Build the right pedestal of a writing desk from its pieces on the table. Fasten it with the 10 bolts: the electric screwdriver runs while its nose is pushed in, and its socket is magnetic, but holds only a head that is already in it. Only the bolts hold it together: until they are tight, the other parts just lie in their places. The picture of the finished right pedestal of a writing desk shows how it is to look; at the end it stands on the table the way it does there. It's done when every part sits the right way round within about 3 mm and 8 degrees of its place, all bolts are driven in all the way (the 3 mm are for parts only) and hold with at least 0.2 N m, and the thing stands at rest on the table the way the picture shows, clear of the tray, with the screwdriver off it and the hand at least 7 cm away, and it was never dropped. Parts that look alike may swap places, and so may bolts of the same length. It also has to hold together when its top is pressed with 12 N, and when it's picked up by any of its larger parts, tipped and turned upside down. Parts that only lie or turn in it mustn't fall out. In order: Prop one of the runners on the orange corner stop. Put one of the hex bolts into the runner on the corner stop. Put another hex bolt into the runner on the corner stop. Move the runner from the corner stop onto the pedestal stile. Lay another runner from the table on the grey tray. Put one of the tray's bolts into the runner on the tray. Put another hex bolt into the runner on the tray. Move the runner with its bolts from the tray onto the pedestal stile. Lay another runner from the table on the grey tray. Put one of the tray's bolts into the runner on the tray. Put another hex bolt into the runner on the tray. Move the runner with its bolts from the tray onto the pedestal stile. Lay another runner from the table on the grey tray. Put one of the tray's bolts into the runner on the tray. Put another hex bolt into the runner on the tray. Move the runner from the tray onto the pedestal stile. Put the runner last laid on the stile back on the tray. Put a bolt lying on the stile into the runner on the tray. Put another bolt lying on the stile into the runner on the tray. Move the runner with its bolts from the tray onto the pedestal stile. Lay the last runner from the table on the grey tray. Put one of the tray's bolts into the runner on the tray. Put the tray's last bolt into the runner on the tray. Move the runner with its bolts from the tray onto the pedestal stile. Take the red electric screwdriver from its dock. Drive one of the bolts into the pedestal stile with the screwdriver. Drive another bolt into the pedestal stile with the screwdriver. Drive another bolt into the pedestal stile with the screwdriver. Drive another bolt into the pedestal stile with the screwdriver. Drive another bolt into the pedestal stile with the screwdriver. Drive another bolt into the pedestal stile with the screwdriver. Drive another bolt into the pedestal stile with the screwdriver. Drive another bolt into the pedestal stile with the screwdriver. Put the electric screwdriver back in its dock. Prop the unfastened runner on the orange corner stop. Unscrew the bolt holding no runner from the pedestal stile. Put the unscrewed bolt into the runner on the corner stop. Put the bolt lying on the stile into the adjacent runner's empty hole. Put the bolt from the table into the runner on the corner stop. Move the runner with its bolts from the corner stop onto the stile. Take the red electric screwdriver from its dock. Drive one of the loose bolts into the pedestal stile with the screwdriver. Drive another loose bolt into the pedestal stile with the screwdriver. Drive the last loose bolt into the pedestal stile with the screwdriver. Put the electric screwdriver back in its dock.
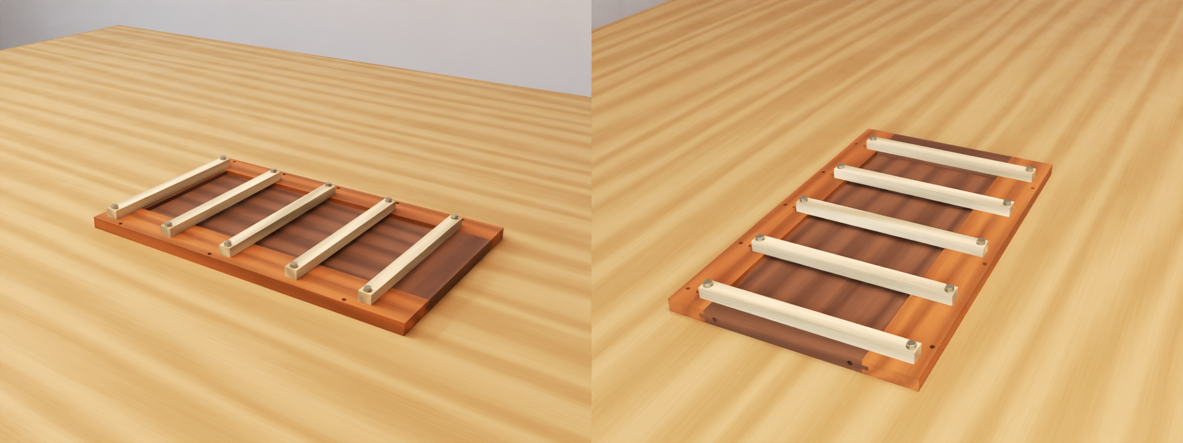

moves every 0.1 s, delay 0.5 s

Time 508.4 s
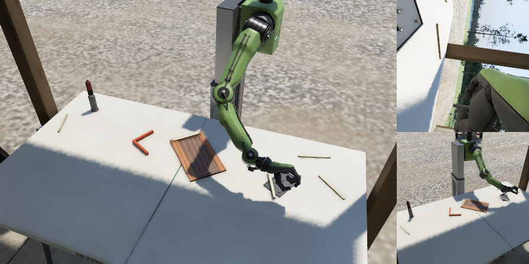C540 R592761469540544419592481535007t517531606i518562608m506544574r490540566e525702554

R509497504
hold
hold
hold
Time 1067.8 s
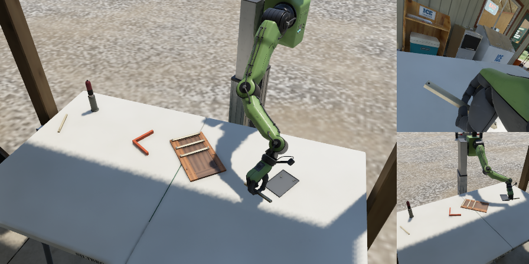C540 R563770469495596472411483457000t518537606i520552608m507544565r490542557e561702559

R509498499501498499500
R505498500
R500499501
R498501500
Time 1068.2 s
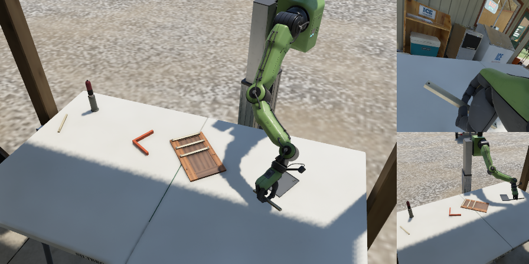C540 R570769460496596472411484457000t518537606i520552608m507544565r490542557e569702551

hold
R500499500
R501499501
R501499501
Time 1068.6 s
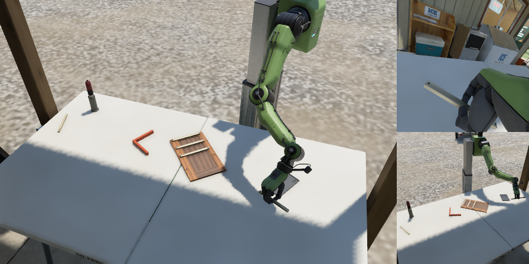C540 R574769460498596473412485455000t518537606i520552608m507544565r490542557e571703551

hold
B500500500
R500500500
hold
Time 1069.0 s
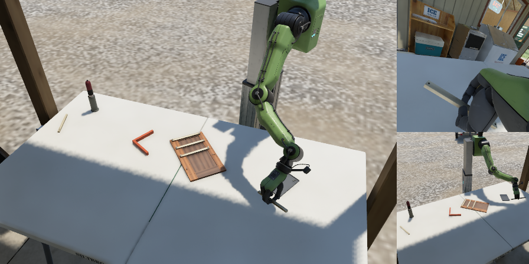C540 R573769460497596473412485455000t518537606i520552608m507544565r490542557e571703551

R501502504501502500500
R502505510502504500500
R504509517503508499500
R506513523505511499500
R508516528506513499500
R509517532506515499500
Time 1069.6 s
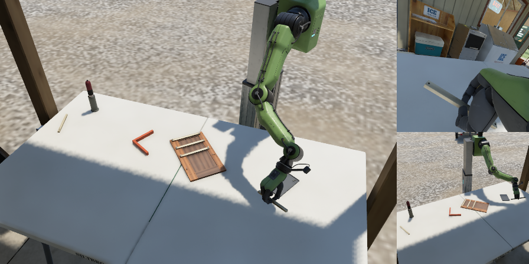C540 R573769460498596473412485455000t518537606i520552608m507544565r490542557e571703551

R510518535507516500500
R510519537507517500500
R511519538507517501500
R512519539507516501500
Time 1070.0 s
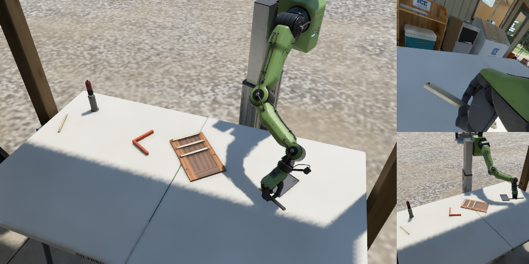C540 R575774469495598479406488467000t518537606i520552608m507544565r490542557e574706553

R511518538506515502500
R510516536506513502500
R509513529505510502500
R507510521503507501500
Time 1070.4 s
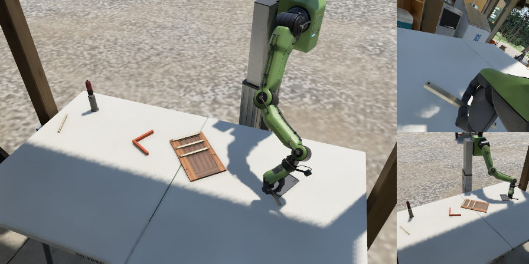C540 R579782485492599490401491490000t518537606i520552608m507544565r490542557e580711557

R504506512502504501500
R501502505
hold
hold
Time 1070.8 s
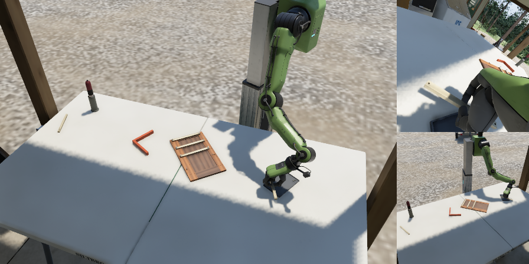C540 R584789501488599501401488510000t518537606i520552608m507544565r490542557e585716561

hold
hold
hold
hold
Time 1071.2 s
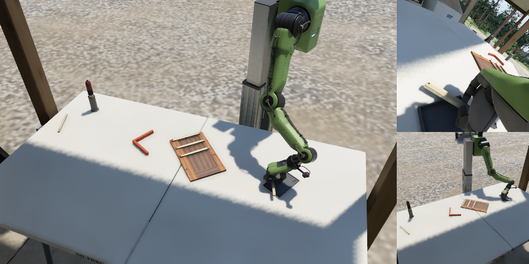C540 R585792506487599504402486515000t518537606i520552608m507544565r490542557e587717561

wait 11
R500502500
R500505500501500499500
R500506500501499499500
R500507500500499499500
R500505501
R500502501
hold
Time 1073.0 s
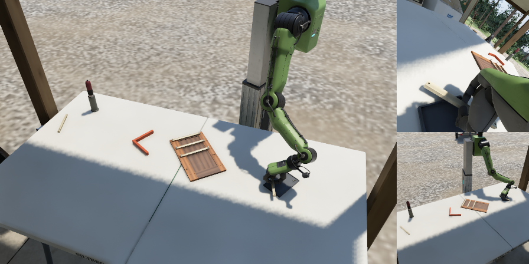C540 R585793506487599505402487515000t518537606i520552608m507544565r490542557e587716561

hold
hold
hold
R500500500500500500500t500505497
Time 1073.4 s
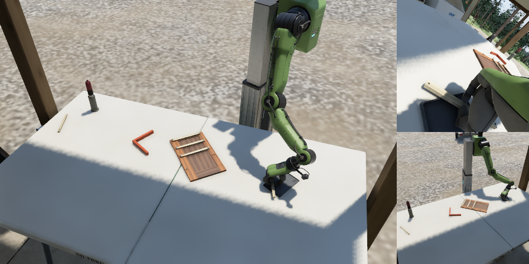C540 R585795506488599505402488514000t518537606i520552608m507544565r490542557e588717561

R500501499
hold
Rt501504498
R500501500i500496498
hold
R500501501
R500501501500500500500
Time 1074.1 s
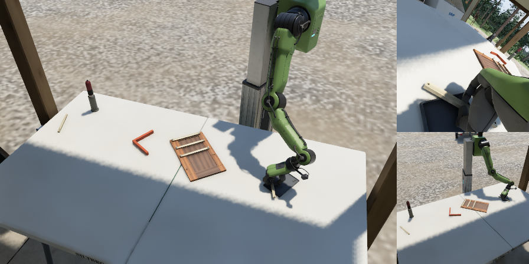C540 R585795506489599505402488514000t517537606i519552608m507544565r490542557e588717561

R500501500
hold
R500501500
hold
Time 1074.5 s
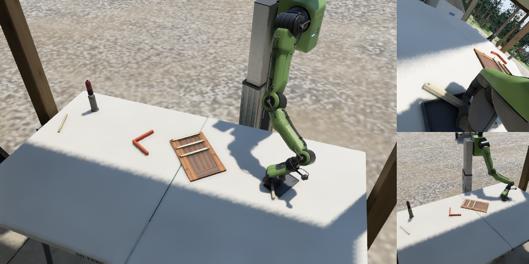C540 R585795506489599505402488514000t517537606i519552608m507544565r490542557e588717561

R500500500
hold
hold
hold
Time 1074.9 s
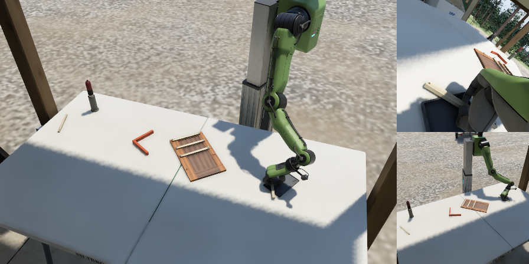C540 R585796506489599505402488514000t517537606i519552608m507544565r490542557e589717561

hold
hold
hold
Rt501503499i501497498
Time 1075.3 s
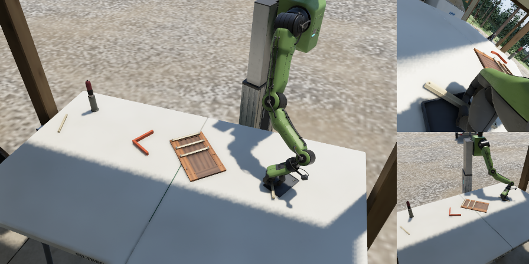C540 R585796506489599505402488514000t517537606i519552608m507544565r490542557e589717561

Rt500501500i500499500
Rt500499500i500501500
Rt500498500i500502500
Rt500496501i499503500
Rt500496500i499504500
Rt500495501i499507500m500499504r500499504
Rt500499500m500498504r500498506
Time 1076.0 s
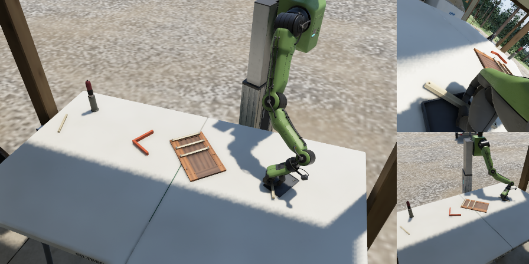C540 R585796506489599505402488514000t517536606i519553608m507544565r490542557e589717561

Rm500500506r500498506
Rm500501506r500499504
Rt501499500i500502500r500500503
hold
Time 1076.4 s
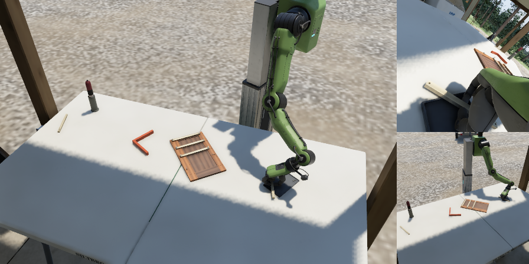C540 R585796506489599505402488514004t517532606i518558608m507544565r490542558e589717561

hold
Rt500499500
R500499500
R500497500
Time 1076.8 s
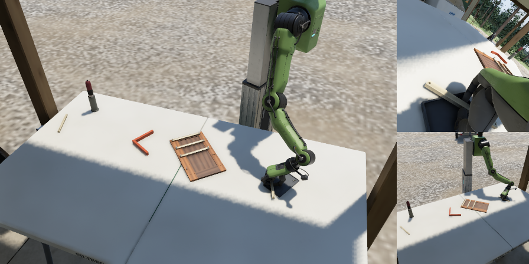C540 R585796506489599505402488514005t517532607i518561608m507543572r490540564e589717561

R500495500500500501500m499500501
R500492500
R501488500500500502500
R501484501500500502500
R501482500499499502500
R500488500
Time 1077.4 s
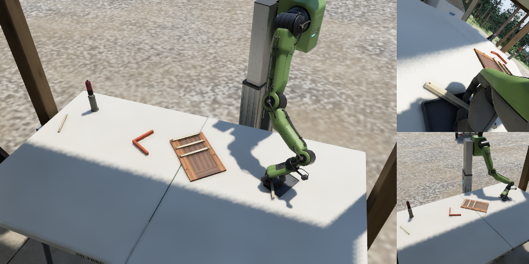C540 R585795506489599505402488514008t518531607i518563608m507544574r490540566e588717561

hold
R500499500
hold
hold
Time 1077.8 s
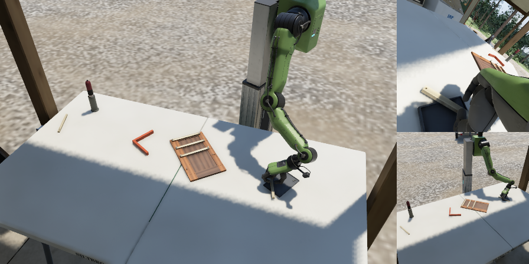C540 R585789506486599504402485514008t518531607i518563608m506544574r490540566e585716562

hold
hold
hold
hold
hold
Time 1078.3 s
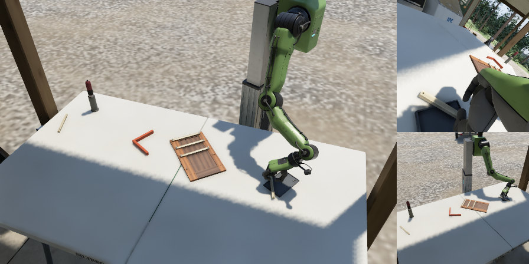C540 R585787506485599504402485513008t518531607i518563608m506544574r490540566e584716562

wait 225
R501499499501499500500t500501500i500499500
R503499498503497499500
R506498497505495499500t500502499i500498499
R509497497508493498500t500504498i500496498m500500498r500500499
R511495496510491497500t500507497i501493496m500500497r500500497
R513494495511489497500t501510496i502490495m500500497
R513494495511488496500m500500497r500500497
R513494494510488496500t501507498i501494498m500500497r500500497
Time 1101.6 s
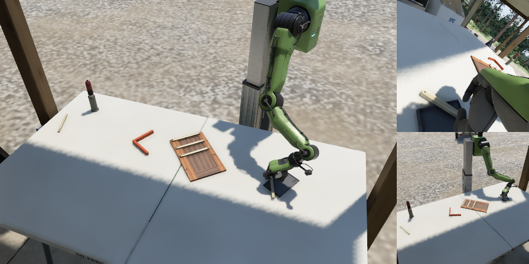C540 R586787505486599507401486509007t518532606i518562608m506544574r490540566e585716561

R512495495510488496500t499494503i498506505m500500502r500500503
R512495495509489496500t499493503m500501503
R510496497507492497500t499494503i499506503r500500504
R507497498505494498500m500500502
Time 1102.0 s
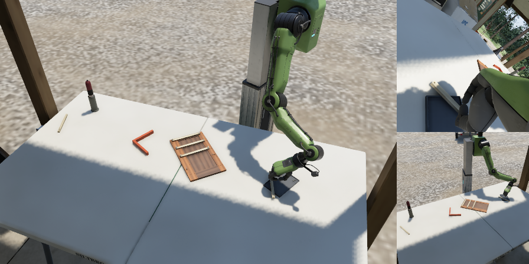C540 R591784503489597521401490491000t518541603i520553603m506544571r490540563e589715558

R504499499503496499500
hold
Rm500500501
R500500500500500500500
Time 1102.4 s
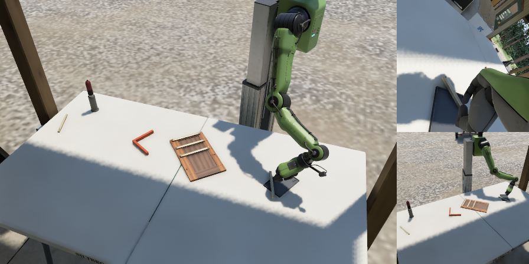C540 R596782502490594532403498475001t518535606i518559608m506544572r490540565e592714556

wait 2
R500497500
R500490500e500491500
R500482500e500481500
R500475500e501474500
